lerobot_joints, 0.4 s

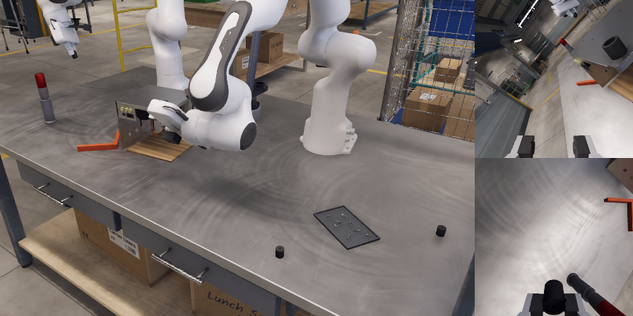R joints -24 -12 -28 144 11 67 -10, 320 -630 996, 0 42 -91, 73 62 28, 18. L joints 9 22 1 130 101 79 -19, 555 84 962, 7 -99 -8, -69 1 -73, 36. Camera 1266 853 1408, -71 -51 -48, -58 81 0
{"right_j1.pos": -24.5, "right_j2.pos": -11.8, "right_j3.pos": -28.0, "right_j4.pos": 143.8, "right_j5.pos": 10.6, "right_j6.pos": 66.9, "right_j7.pos": -9.6, "right_grip.pos": 23, "left_j1.pos": 9.5, "left_j2.pos": 21.8, "left_j3.pos": 0.9, "left_j4.pos": 130.1, "left_j5.pos": 100.8, "left_j6.pos": 79.0, "left_j7.pos": -19.1, "left_grip.pos": 45}

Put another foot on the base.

{"right_j1.pos": -19.2, "right_j2.pos": -11.6, "right_j3.pos": -23.3, "right_j4.pos": 142.3, "right_j5.pos": 21.5, "right_j6.pos": 73.4, "right_j7.pos": 1.1, "right_grip.pos": 0, "left_j1.pos": 7.8, "left_j2.pos": 27.6, "left_j3.pos": -0.3, "left_j4.pos": 121.9, "left_j5.pos": 97.8, "left_j6.pos": 82.7, "left_j7.pos": -32.9, "left_grip.pos": 45}
